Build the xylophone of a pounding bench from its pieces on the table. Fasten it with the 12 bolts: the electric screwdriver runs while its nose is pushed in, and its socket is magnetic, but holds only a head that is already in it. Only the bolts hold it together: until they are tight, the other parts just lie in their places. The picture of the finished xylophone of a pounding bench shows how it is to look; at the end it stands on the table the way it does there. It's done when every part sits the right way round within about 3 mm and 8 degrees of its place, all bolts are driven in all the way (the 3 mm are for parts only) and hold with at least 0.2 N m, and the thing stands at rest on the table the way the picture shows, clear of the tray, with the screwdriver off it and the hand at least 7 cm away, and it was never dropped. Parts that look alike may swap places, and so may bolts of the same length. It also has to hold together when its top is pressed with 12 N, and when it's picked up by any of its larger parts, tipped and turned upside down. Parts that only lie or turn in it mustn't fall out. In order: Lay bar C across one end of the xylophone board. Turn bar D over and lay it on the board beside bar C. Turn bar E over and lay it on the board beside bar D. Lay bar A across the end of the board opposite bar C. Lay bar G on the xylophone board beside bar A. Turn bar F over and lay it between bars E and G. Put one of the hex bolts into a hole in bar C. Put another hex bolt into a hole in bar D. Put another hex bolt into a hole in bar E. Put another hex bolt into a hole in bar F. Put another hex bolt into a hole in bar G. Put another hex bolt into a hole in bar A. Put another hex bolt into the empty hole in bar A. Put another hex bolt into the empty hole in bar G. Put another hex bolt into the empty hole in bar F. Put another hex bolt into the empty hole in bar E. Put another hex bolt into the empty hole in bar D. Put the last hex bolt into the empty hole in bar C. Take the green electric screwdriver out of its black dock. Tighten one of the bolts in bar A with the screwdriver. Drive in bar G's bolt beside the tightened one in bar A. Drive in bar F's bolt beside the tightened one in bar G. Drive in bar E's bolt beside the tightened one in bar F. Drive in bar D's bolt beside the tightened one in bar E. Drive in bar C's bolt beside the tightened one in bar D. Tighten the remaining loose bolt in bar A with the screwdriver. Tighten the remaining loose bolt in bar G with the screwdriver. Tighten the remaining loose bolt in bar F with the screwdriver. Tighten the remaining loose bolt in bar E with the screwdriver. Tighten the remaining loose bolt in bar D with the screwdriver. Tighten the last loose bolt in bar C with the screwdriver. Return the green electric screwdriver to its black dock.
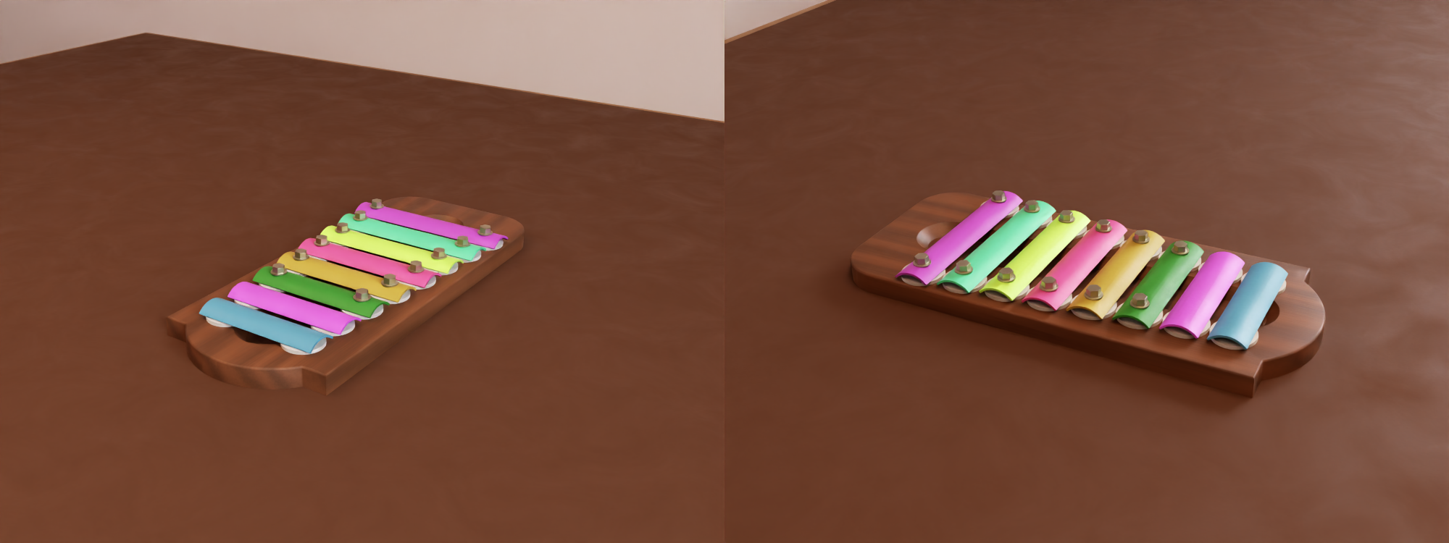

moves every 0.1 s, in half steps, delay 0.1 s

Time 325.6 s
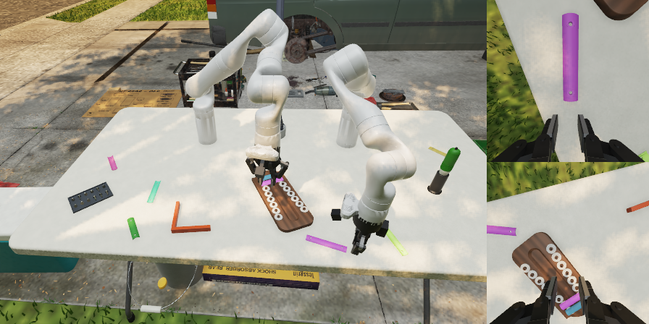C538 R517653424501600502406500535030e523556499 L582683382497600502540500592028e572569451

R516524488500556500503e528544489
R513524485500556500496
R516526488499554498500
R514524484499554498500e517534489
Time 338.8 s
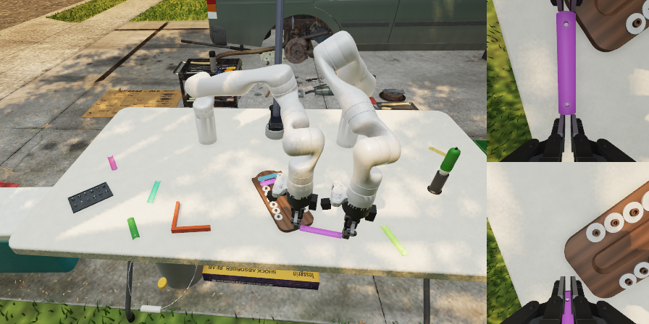C538 R539679403503600499527500596007e532593481 L576679393497600501526500597007e566563459

R472498520499470498500 L467498559501470502500
R474496520500468500500 L466498557501472502500e466482548
R474496520500468500500 L464498558501472502500
R475496521500470500500 L464498558501470502500
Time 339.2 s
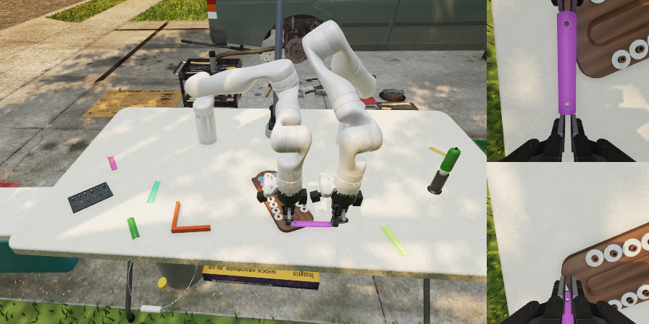C538 R533679406504600500508500600007e533590484 L571679403497600500507500600007e559558469

R477498520501470497500 L462498559501470502500
R478498520501470497500 L461498557500472500500e480478550
R479498521499470498500 L460498555500472500500e495470545
R482498522499472498500 L464498553501472502500e510464538
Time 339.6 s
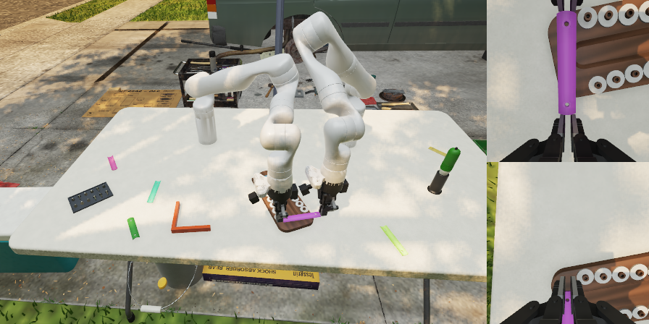C538 R526679410504600501484500599007e533586486 L563679417497600500483500599007e553554479

R486500520500476500500 L466500548501476502500e514468529
R487506520502480499500 L468504540501482502500e511476522
R491510518 L477510527
R494510514499494498500 L483510515499496503500e508490503
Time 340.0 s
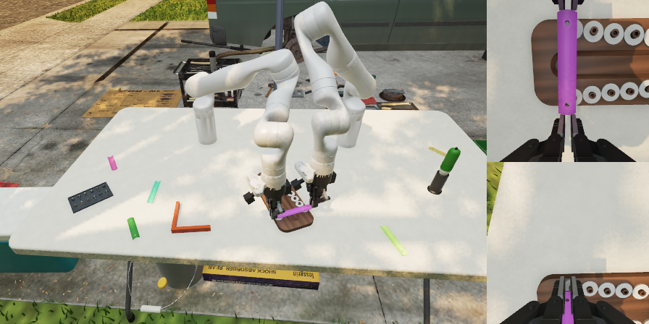C538 R521680414503600502469500595007e533583488 L557680426497600500468499595007e555549485

R500508509 L490506507
hold
hold
L497500499
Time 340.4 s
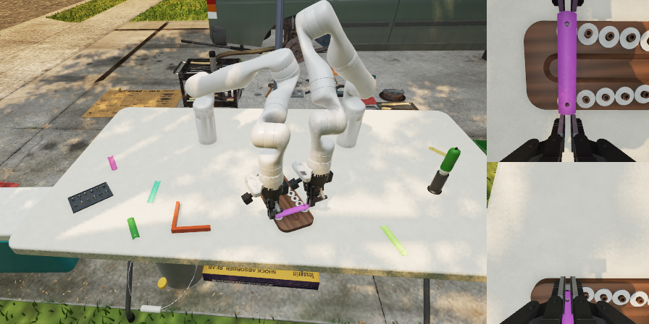C538 R520682415503600501467500595007e534583489 L556681428497600499467499594007e555548486

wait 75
L497500499
R508502503 L499502498
R508504503 L499506498
R508506503 L499508498
R508506503 L496508497
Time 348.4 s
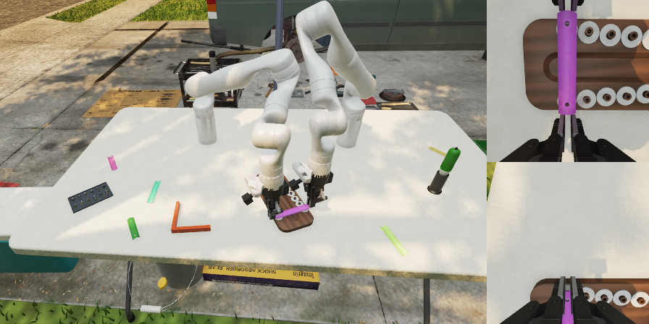C538 R521682415503600501467500595007e534583489 L556682428497600499467499594007e555548485

R508506503 L496508497
R508506503 L496506497
R508504503 L496504497
hold
